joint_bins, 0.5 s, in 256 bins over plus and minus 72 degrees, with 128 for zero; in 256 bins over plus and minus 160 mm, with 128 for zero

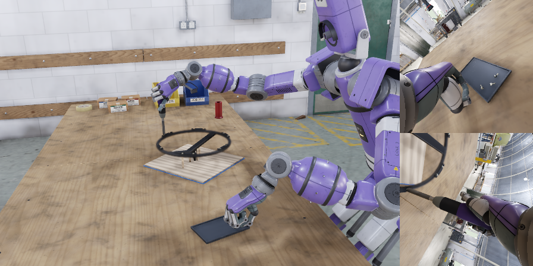R joints 94 45 -30 58 81 -47 -108, 766 -407 261, 86 -32 -40, 33 94 -6, 0, tips 65 96 79, 21 38 84, 5 29 68, -11 25 53. L joints 50 41 -19 108 31 -76 27, 544 269 25, 1 1 -100, -100 0 -1, 0, tips 18 -41 106, 20 -50 107, 7 -45 63, -10 -43 56. Torso joints 360. Base. Camera 775 1213 646, -13 -94 -32, -99 15 -4

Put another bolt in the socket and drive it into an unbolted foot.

128 128 128 128 128 128 128 0 128 128 128 128 128 128 128 128 128 128 128 128 128 128 128 128 128 128 128 0 128 128 128 128 128 128 128 128 128 128 128 128 128 128 128 128
